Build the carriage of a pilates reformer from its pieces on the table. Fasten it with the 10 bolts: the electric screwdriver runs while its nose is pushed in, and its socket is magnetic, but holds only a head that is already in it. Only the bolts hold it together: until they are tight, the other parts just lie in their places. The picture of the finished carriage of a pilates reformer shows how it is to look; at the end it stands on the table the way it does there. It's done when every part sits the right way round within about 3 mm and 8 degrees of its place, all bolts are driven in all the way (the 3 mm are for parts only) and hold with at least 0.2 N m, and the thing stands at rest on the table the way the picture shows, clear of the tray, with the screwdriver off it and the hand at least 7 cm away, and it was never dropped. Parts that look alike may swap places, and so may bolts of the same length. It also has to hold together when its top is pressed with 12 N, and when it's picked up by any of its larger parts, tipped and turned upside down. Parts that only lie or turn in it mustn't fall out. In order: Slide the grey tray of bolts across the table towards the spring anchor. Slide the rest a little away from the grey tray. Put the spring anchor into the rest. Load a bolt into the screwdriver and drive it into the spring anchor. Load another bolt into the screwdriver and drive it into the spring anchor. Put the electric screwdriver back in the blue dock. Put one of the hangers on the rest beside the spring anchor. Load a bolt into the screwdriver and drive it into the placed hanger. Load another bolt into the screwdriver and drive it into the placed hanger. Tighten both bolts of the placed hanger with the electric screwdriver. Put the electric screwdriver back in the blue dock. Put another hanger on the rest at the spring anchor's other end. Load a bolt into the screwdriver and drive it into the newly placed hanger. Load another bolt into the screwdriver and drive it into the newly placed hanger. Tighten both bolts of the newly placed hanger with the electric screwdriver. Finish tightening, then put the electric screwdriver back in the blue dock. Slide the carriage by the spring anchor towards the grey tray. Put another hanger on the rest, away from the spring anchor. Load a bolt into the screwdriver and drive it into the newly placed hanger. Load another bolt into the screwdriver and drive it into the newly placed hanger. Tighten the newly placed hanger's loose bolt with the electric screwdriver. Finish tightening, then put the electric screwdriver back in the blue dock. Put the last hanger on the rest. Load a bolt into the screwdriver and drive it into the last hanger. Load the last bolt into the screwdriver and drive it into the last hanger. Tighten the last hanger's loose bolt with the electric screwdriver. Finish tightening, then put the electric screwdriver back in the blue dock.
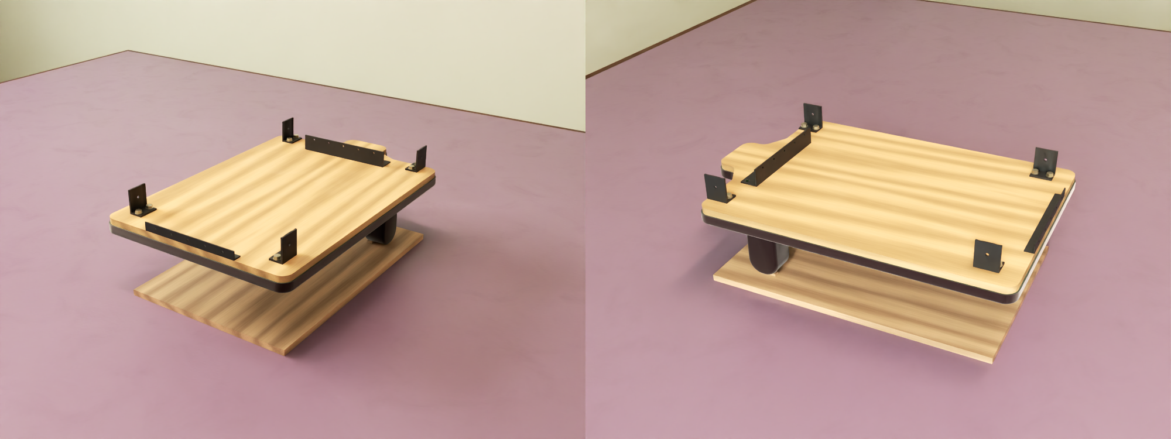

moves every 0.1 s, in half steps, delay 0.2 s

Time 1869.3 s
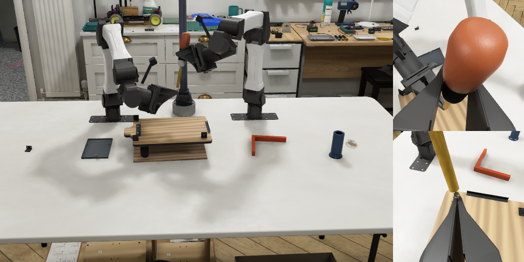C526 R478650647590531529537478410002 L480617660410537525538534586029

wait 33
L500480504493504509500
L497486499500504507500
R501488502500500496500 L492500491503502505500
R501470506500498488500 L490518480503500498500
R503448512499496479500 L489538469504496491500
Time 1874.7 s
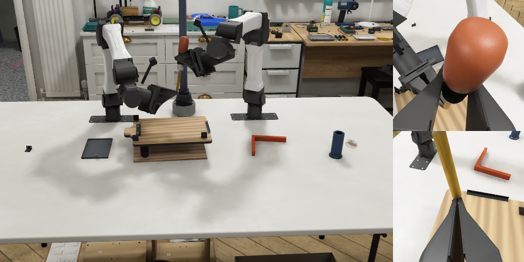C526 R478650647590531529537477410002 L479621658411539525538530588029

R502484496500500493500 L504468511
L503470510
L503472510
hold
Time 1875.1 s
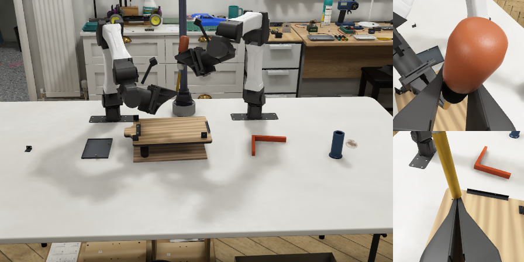C526 R478651647590533529537477410002 L480619658411538526538530587029

hold
hold
hold
hold
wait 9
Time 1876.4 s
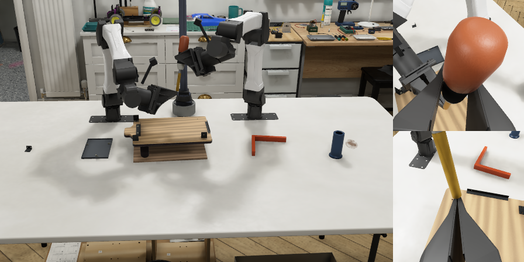C526 R478651647590533529537477410002 L480619658411538526538530587029

hold
hold
hold
hold
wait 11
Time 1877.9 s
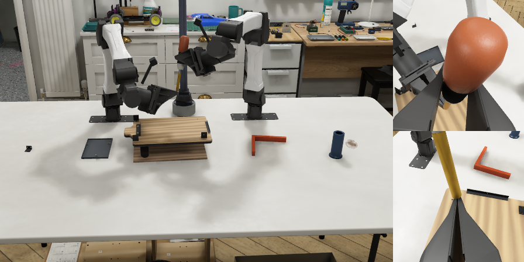C526 R478651647590533529537477410002 L480619658411538526538530587029

hold
hold
hold
hold
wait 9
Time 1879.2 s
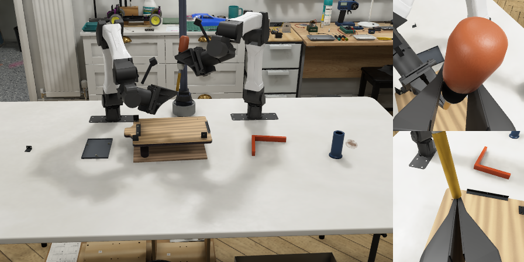C526 R478651647590533529537477410002 L480619658411538526538531587029

hold
hold
hold
hold
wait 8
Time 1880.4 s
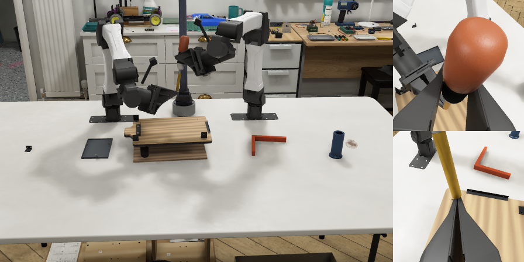C526 R478651647590533529537477410002 L480619658411538526538531587029

R502482499500500493514
R502482499500500493512
hold
hold
R501486497
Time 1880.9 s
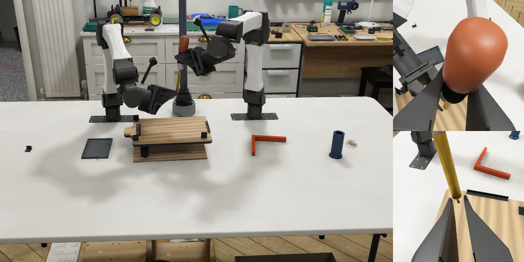C526 R478651647590532529537477410014 L480619658411537526538531587029

R497492490501500497500 L503472510494504510500
R490500483498502501500 L503470510495504512500
R482502481498502504500
R475504478495502508500 L502472508497504511500
R469510479488500512500 L506482494502500511500
R471514487478496513500 L511494475506496510500
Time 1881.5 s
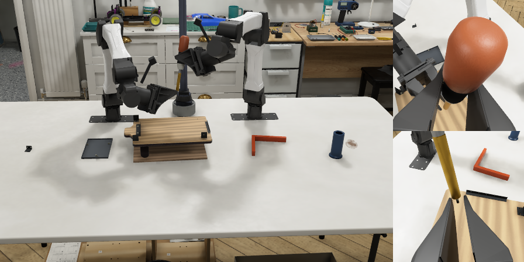C526 R476650645591532528536476410014 L480619658411537526538531587029

R484524500459488517500 L520506451512490509500
R502534511442484520504 L531518426516484507500
R518546503432484526500 L541532401520478507500
R531554486422488530500 L551542386523472507500
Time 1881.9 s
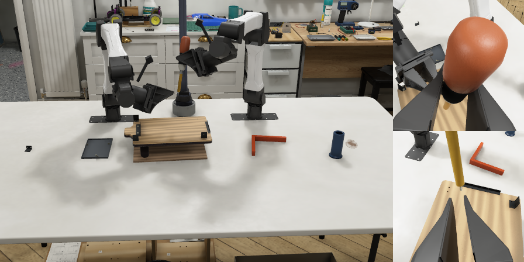C526 R474651644589538526538469413014 L482620655410538523535530589029

R544572465416492531500 L561544383523470507500
R549592438414498532506 L567544386521468508500
R554604415415504534506 L568542395521472511500
R556604399417510533500 L563544407521474511500
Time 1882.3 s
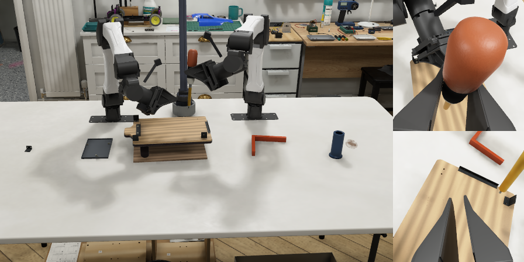C526 R478658644582554519549452428014 L490628639409539512521520596029

R559594391421514528497 L551542425519480512500
R558588394431518525500 L538536443519486512500
R545578408447518520500 L521522462
R535560426460518515500 L509510476511498514500
